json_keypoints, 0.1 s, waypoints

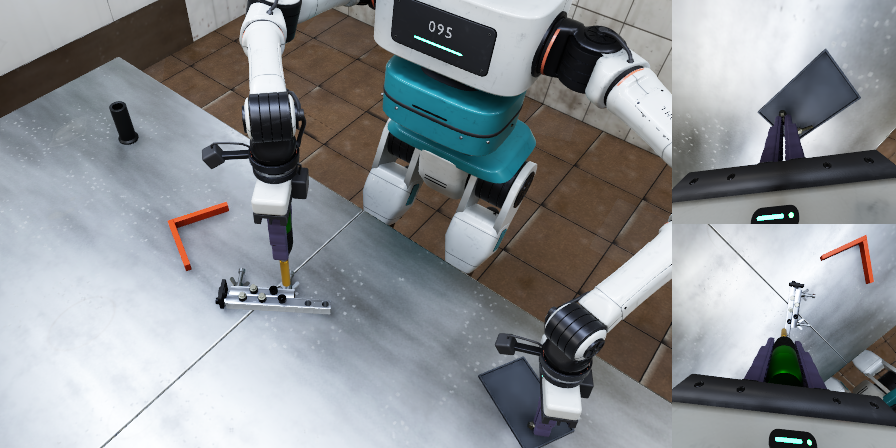R 579 -14 984, 0 0 -100, -85 -53 0, 36. L 497 463 778, 4 13 -99, -90 -42 -10, 5. Base. Camera 1000 405 1723, -52 -38 -76, -60 80 1
{"right": {"points": [578.6, -14.0, 1104.4, 602.5, 0.5, 984.4, 554.7, -29.0, 984.5]}, "left": {"points": [491.3, 447.2, 896.8, 485.4, 457.8, 776.8, 507.7, 468.2, 779.2]}, "base": [0.0, 0.0, 0.000]}

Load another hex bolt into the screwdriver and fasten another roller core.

{"right": {"points": [579.7, -14.1, 1105.8, 586.5, -8.8, 985.7, 569.6, -19.5, 986.0]}, "left": {"points": [491.9, 446.6, 896.8, 480.2, 455.3, 776.4, 512.3, 470.2, 779.6]}}
